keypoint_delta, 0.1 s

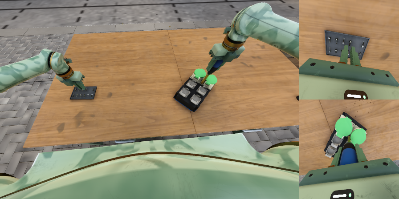R 325 379 376, 1 100 1, 100 -1 9, 36. L -418 514 347, 0 100 1, 100 0 -4, 9. Base. Camera 561, 0 89 46, 100 0 0

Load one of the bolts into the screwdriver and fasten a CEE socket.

R500505499510501502490501500 L500500501505500499496500499 B500500500
